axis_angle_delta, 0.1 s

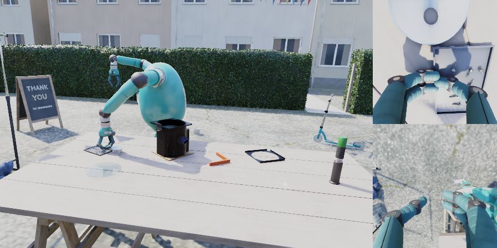R 396 -390 297, 0 0 -100, -97 23 0, 30, tips 0 -24 145, 12 23 147, -12 23 146. L 303 493 2, 2 0 -100, 67 74 1, 0, tips 0 7 128, 12 0 127, -12 0 127. Base. Camera -48 2046 587, -9 -96 -26, -100 9 3

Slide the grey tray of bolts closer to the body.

right position: 0.0 0.0 0.0; gripper: 3.0; thumb: 0.0 0.0 0.0; index: 0.0 0.0 0.0; middle: 0.0 -0.1 0.0
left position: -0.7 -0.4 -0.6; rotation: -0.55 0.84 -0.07 0.9; thumb: 0.0 -1.3 -0.7; index: 0.0 0.4 -0.2; middle: 0.0 0.4 -0.2
base: 0.0 0.0 0.0
